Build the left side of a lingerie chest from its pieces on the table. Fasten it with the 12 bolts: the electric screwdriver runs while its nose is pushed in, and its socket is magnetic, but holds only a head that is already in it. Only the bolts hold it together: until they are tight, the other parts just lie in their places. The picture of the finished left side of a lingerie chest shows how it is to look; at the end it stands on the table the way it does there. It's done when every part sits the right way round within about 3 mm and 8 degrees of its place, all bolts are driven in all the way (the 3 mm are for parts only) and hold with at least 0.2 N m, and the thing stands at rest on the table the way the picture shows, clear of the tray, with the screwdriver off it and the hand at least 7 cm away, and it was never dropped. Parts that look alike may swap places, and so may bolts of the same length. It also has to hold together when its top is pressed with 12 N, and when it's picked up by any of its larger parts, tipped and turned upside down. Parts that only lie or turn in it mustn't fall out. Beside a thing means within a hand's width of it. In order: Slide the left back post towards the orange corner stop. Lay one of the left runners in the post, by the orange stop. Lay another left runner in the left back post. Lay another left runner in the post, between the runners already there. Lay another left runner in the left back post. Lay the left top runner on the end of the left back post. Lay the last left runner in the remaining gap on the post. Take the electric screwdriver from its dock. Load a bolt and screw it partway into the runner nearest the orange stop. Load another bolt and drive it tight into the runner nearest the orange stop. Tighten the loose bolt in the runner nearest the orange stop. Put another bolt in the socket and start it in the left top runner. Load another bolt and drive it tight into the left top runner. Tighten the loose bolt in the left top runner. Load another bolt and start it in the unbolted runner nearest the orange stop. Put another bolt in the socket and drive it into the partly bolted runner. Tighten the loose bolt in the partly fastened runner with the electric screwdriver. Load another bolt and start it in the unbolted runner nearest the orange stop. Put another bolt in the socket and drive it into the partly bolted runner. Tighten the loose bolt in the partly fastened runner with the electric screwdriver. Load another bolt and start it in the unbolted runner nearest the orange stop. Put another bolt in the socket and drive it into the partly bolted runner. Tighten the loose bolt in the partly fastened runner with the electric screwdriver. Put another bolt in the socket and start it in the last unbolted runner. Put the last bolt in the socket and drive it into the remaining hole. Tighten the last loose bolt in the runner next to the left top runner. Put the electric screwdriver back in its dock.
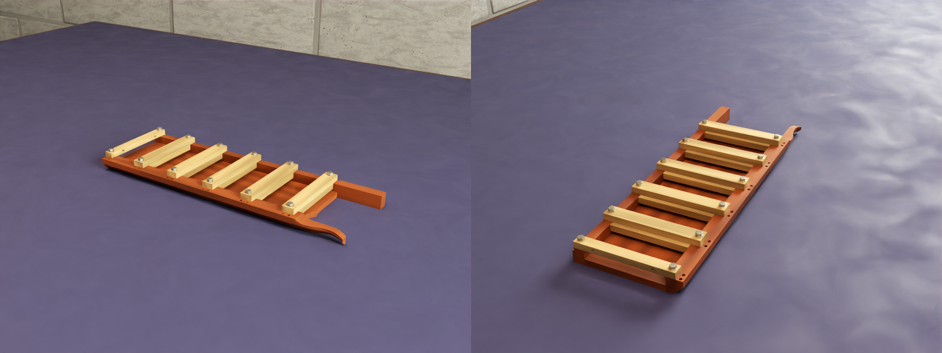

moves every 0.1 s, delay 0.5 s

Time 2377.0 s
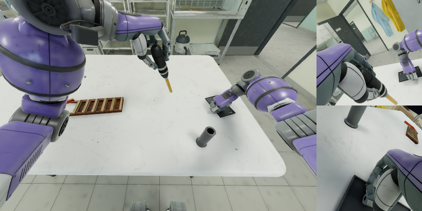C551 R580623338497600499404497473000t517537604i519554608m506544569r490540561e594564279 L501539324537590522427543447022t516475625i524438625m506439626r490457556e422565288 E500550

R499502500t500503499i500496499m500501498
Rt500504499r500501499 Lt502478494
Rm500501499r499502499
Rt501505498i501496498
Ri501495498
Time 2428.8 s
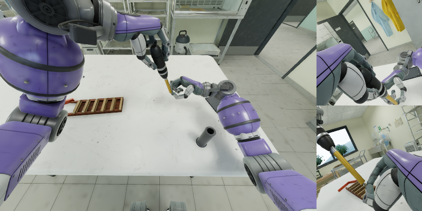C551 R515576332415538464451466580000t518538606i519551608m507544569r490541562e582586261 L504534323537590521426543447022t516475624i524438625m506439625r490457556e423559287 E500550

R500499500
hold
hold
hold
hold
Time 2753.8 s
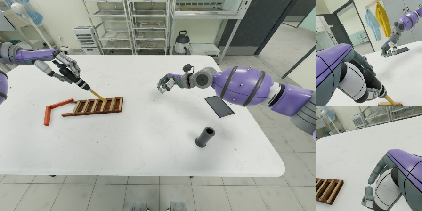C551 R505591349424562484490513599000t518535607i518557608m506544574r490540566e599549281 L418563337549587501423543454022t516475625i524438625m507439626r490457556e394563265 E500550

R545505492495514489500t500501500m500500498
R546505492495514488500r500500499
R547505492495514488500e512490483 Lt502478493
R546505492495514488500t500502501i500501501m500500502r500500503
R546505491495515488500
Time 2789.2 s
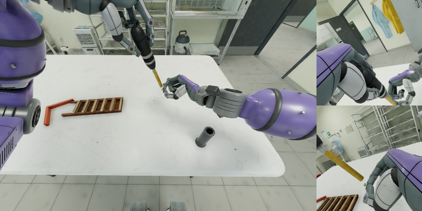C551 R504573328411545506498482598000t517539606i519551608m507543569r490541562e613549265 L491528320539590519427542446022t516475624i524437625m507439626r490457556e411554286 E500550

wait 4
Lt500478494
hold
hold
hold
Rt501500500
hold
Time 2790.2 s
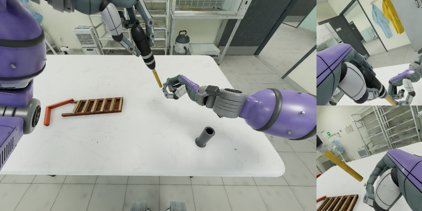C551 R504573328411545506498482598000t517539606i519551608m507543569r490541562e613549265 L491528320539590519427542446022t516475624i524437625m507439626r490457556e411554286 E500550

Lt502478493
Rt500501500
hold
Lt501478494
hold
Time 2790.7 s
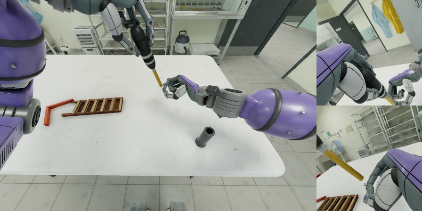C551 R504573328411545506498482598000t517538606i519551608m507543569r490541562e613549265 L491528320539590519427542446022t515475624i524438625m507439626r490457556e411554286 E500550

hold
hold
hold
hold
R499499501502503504500
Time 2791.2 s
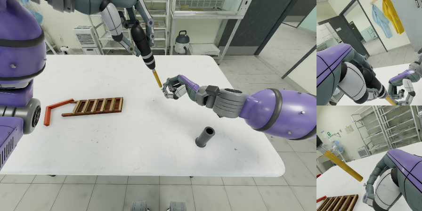C551 R504573328411545506498482598000t518538607i519551608m507543569r490541562e613549265 L491528320539590519427542446022t515475624i524438625m507439626r490457556e411554286 E500550

R498498502505507508500
R498497503505507508500
R498496503
R498496502
R499498501500501500500
hold
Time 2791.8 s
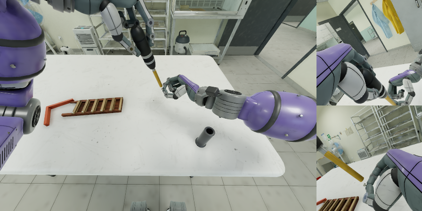C551 R504573328410542509501481598000t518538607i519551608m507543569r490541562e613551264 L491528320539590519427542446022t515475624i524438625m507439626r490457556e411554286 E500550

hold
hold
hold
Lt502478493
hold
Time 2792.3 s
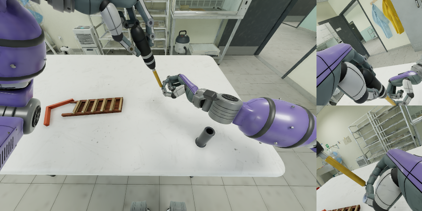C551 R503571330408537516508477597000t518538607i519551608m507543569r490541562e611559263 L491528320539590519427542446022t515475624i524438625m507439626r490457556e411554286 E500550

hold
Lt501478494
hold
hold
hold
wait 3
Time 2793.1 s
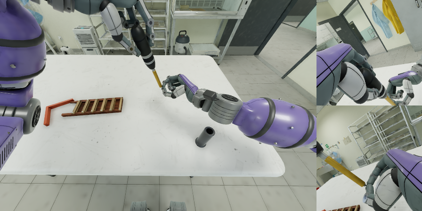C551 R503571330408537516508477597000t518538607i519551608m507543569r490541562e611559263 L491528320539590519427542446022t516475624i524438625m507439625r490457556e411554286 E500550

R500500500500498500500
R500500500501496500500
R501500500501496499500 Li499508497
R500499500
R500498500
R500499500
R501499500
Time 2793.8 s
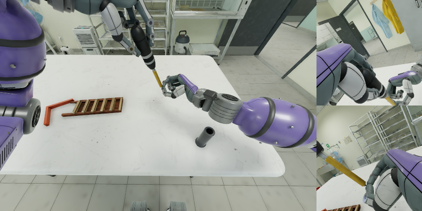C551 R503571330408537514505477597000t518538607i519551608m507543569r490541562e611558263 L491528320539590519427542446022t516475624i524438625m507439625r490457556e411554286 E500550

hold
hold
hold
hold
hold
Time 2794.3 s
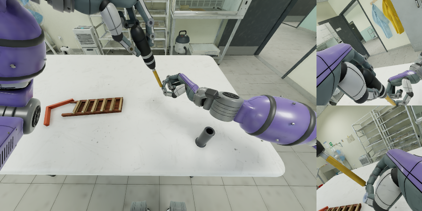C551 R503570330408538512503476597000t518538607i519551608m507543569r490541562e611557263 L491528320539590519427542446022t516476624i525438625m507439625r490457556e411554286 E500550

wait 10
R500500500501500501500 Lt502477494
R500501500501499503500
R500501500501498507500
R499501501501497511500
R498502501500497514500
R497502500501496515500
R498502500501496515500
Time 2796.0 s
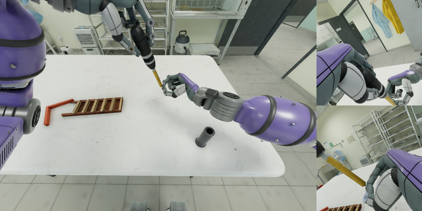C551 R503570330408537512503476597000t518538607i519551608m507543569r490541562e611557263 L491528320539590519427542446022t516475625i525438625m507439625r490457556e411554286 E500550

R498501500501497514500t500501499
R498501501500498510500
R499500500500499505500t500502499
hold
hold
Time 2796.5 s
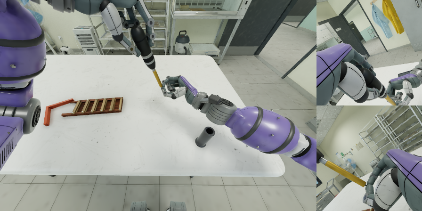C551 R502570330401514506502475597000t517538607i519551608m507543569r490541562e606574255 L491528320539590519427542446022t516475625i525438625m507439625r490457556e411554286 E500550

R499500500
hold
Lt500478494
hold
hold
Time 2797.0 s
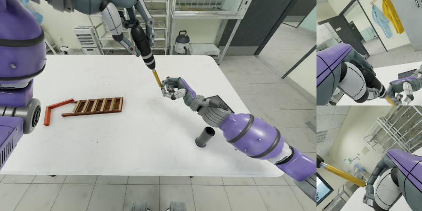C551 R502570330400505504503475597000t517538607i519551608m507543569r490541562e602580253 L491528320539590519427542446022t516475625i525438625m507439625r490457556e411554286 E500550

hold
hold
hold
hold
hold
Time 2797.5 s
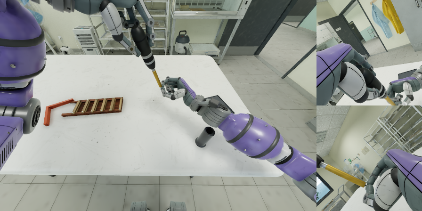C551 R502570330400505504503475597000t517538607i519551608m507543569r490541562e602581253 L491528320539590519427542446022t516475625i525438625m507439625r490457556e411554286 E500550

hold
hold
hold
hold
hold
hold
hold
hold
hold
hold
hold
Lt501478493
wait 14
Ri500499500
hold
Rt500502498
hold
hold
Ri500498499
hold
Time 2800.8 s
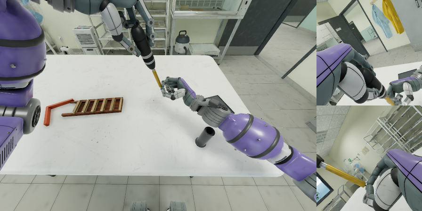C551 R502570330400505504503475597000t517538607i519551608m507543569r490541562e602581253 L491528320539590519427542446022t516475624i525438625m507439625r490457556e411554286 E500550

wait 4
Rt500502499
hold
hold
Rt500501499i500499499
Rt500501500i500499500
Rt500499500i500501500
Rt500498500i500502500
Rt500497500i500503500
Rt500496500i499503500
Rt500493501i498509500m500500501r500500501
Rt500495501i499508500m500500502r500500502
Rt500498500r500499503
Rt501501500m500500502
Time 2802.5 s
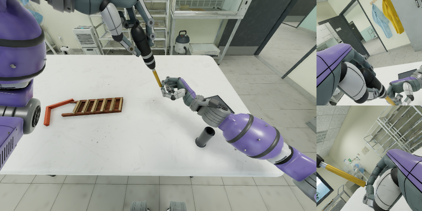C551 R502570330400505504503475597000t517537606i519552608m507543570r490541562e602581253 L491528320539590519427542446022t516475624i525438625m507439625r490457556e411554286 E500550

Rt500497500i499505500m500500502r500500502
Rt500495501i499506500m500500502
Rm499500502
Rt500497500
Rt500499499m500500501
